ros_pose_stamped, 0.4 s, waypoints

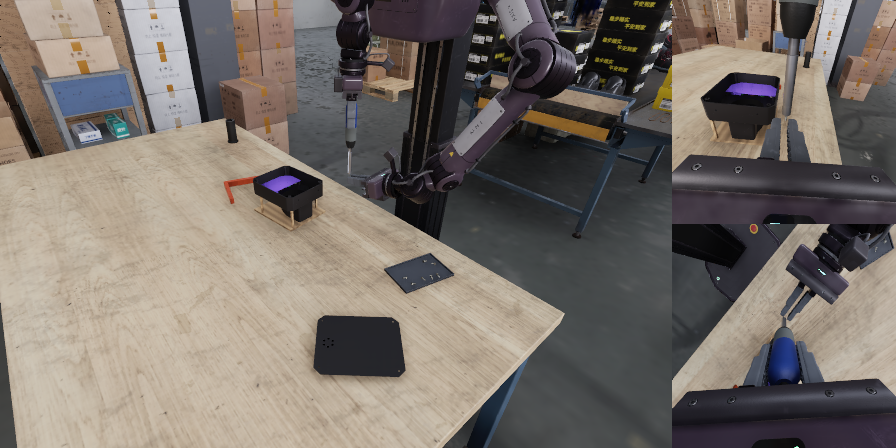R 313 52 1068, -1 -1 -100, 65 76 -1, 30. L 310 68 902, 17 -96 -22, -99 -17 0, 8. Base. Camera 962 785 1394, -53 -64 -55, -78 63 1
right_pose: {position: {x: 0.3129, y: 0.0524, z: 1.0681}, orientation: {x: -0.346, y: -0.938, z: 0.005, w: 0.002}}
right_gripper: {position: 0.0301}
left_pose: {position: {x: 0.3098, y: 0.0677, z: 0.9023}, orientation: {x: 0.598, y: -0.502, z: 0.478, w: 0.403}}
left_gripper: {position: 0.0078}
base: {forward: 0.0000, left: 0.0000, turn_left: 0.000}

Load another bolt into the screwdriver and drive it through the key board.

right_pose: {position: {x: 0.3422, y: 0.0213, z: 1.0728}, orientation: {x: -0.351, y: -0.937, z: 0.001, w: 0.001}}
right_gripper: {position: 0.0000}
left_pose: {position: {x: 0.3052, y: 0.1108, z: 0.8878}, orientation: {x: 0.710, y: -0.415, z: 0.372, w: 0.431}}
left_gripper: {position: 0.0089}
